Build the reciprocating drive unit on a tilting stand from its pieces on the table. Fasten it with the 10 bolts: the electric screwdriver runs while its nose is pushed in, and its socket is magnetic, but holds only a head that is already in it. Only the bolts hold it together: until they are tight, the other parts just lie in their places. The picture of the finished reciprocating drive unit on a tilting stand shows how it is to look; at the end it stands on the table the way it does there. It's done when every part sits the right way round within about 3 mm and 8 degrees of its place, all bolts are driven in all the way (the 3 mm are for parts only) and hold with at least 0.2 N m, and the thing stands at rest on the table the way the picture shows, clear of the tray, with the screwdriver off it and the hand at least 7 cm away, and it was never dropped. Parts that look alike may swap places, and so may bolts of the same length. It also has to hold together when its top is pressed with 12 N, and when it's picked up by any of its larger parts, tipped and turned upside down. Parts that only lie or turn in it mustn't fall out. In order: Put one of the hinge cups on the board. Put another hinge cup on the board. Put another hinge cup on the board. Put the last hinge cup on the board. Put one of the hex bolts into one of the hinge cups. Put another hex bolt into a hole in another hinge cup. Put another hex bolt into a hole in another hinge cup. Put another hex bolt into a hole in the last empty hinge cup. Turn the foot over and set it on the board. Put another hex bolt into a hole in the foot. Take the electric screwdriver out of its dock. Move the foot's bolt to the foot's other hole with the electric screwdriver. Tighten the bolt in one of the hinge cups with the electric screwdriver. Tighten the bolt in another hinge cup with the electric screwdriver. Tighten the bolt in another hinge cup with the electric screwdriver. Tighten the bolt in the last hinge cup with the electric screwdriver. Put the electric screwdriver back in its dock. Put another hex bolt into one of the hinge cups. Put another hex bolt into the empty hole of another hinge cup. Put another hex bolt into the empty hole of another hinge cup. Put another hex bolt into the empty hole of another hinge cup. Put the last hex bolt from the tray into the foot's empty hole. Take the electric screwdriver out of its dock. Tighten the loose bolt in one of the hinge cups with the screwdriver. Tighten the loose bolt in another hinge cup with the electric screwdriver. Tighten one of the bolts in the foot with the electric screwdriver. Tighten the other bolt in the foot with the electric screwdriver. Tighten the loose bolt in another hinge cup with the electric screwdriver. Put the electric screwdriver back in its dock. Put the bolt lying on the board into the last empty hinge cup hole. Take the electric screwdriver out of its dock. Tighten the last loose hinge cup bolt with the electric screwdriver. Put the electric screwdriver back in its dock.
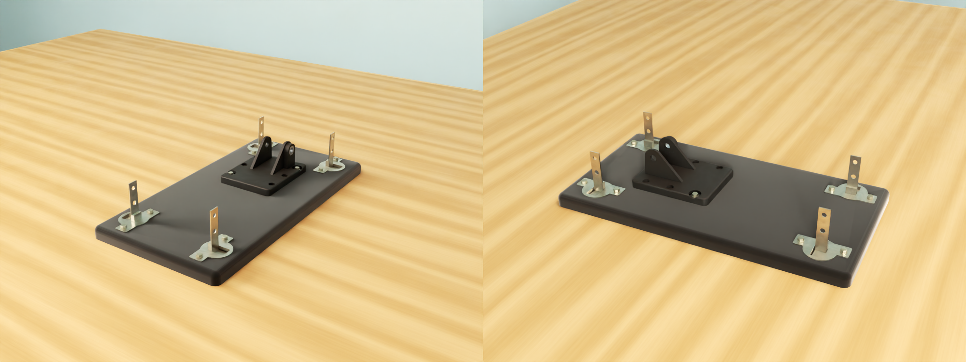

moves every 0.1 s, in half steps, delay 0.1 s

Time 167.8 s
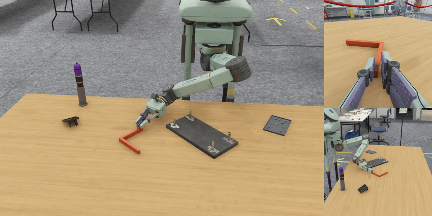C531 R477691538442526423420500560012e587632557

hold
hold
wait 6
R500498500500500500488
hold
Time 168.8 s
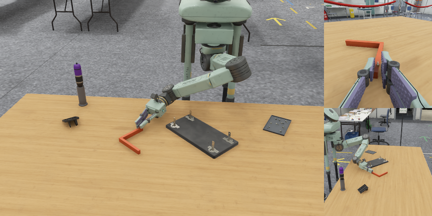C531 R476690538442526423420500560010e587632557

hold
hold
hold
hold
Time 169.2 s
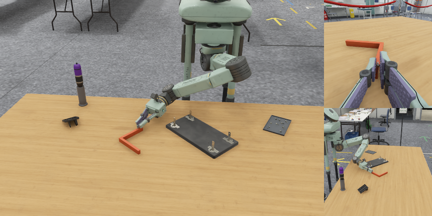C531 R476690538442526423420500560006e587632557

hold
hold
hold
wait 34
R500496500
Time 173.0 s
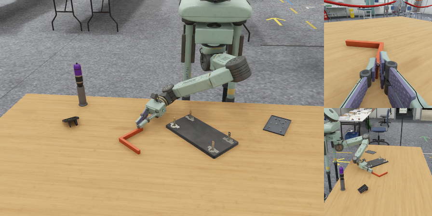C531 R476690538442526423420500560006e587632557

R500486500
R500470500
R506462499509496506500
R515460499519492515500
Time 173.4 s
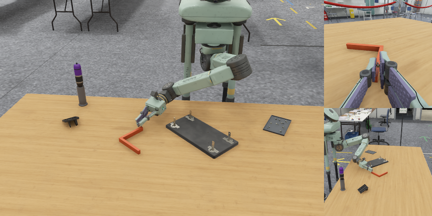C531 R477685538442526423420497559006e589628558

R526464496531488524500
R535468492541482533500
R538474489549478537500
R538476489550474539500
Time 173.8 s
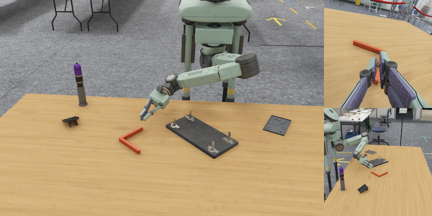C531 R483679537445536425417466545006e601630561

R540474487550472539500
R540476489548470539500e550526516
R540476489548468539500
R540478489547468536500
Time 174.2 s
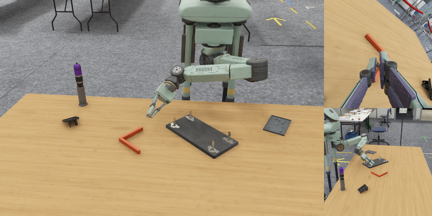C531 R492673534449549429427431504006e612636564

R540478489545466534500
R540478487545464534500
R540482487545460534500
R542488488544458531500
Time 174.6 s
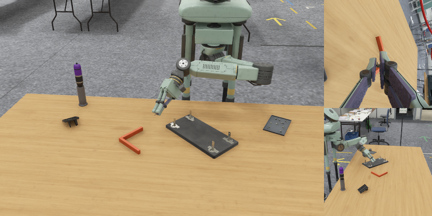C531 R501669532454560434450422463006e618643566

R542494490542458531500
R544498490542456531500e517524508
R546500489542454529500
R548502489540452528500
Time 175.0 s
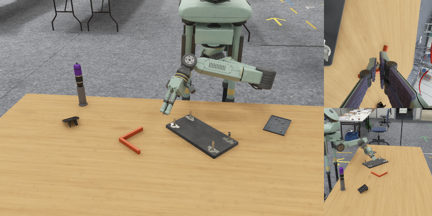C531 R510668529460570441483431430006e621648568

R546502489539452526500
R546502489537450526500
R544500488537450524500
R544502488537448524500e507506504
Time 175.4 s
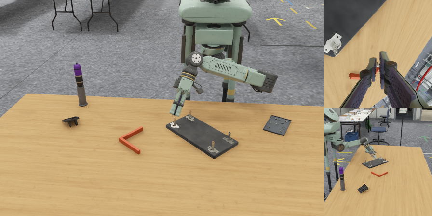C531 R518668527466577447517449415006e623653569

R544504488536446521500
R542504490532444520500
R542506488533444518500
R546502489533442518500e503498503
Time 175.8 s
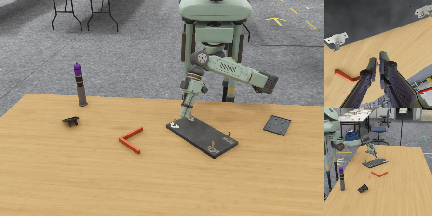C531 R527669525473585455556476421006e624654569

R548500489531440516500
R548500489529438515500
R548500489528438513500e507488506
R548502491526438513500e517462514
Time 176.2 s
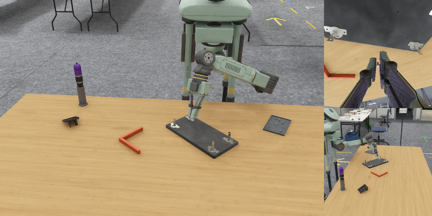C531 R538669522482592465589500454006e625653570

R548502491524438510500e518456517
R546506491524438510500e517454516
R547506487523436508500e512456517
R548506487521436505500e507464514
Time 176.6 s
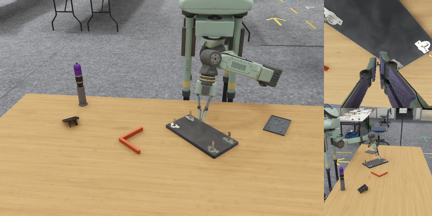C531 R546670520488596473599510491006e629644573

R548508487519434505500e503474513
R546512489520434503500e502460519
R546510489518432500500e500456518
R544508490515434499500e494468515
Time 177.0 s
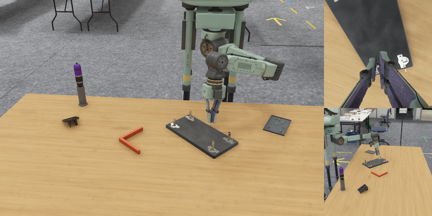C531 R557672518497599485589509544006e631637575

R544508490513434497500e490476514
R544508490514434495500e486458521
R541512492512440495500e484458523
R534520494507450496500e484478523
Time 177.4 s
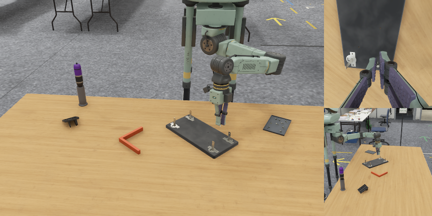C531 R565675516505600494561501579006e631629575

R523534497505464497500e485504521
R511538499502482499500e485516519
R504540499e488520516
R502532500e488518516
